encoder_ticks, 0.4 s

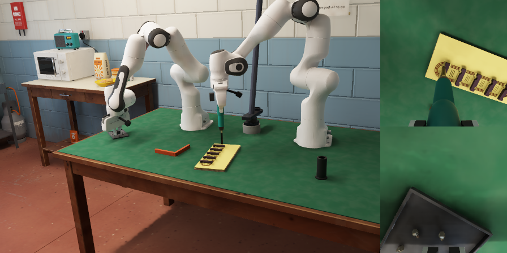R joints -7 29 -31 141 47 20 10, 373 -685 27, 0 0 -100, 100 0 0, 10. L joints 23 -7 34 144 5 41 -4, 308 -21 215, 0 0 -100, 83 55 1, 34. Camera 1935 900 729, -79 -54 -30, -54 84 -7
1967,2377,1696,3651,2587,2276,2157,10,2310,1971,2438,3691,2110,2517,2007,34

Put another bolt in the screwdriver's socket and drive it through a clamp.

1947,2393,1717,3644,2611,2265,2141,10,2310,1970,2438,3699,2112,2511,2006,1
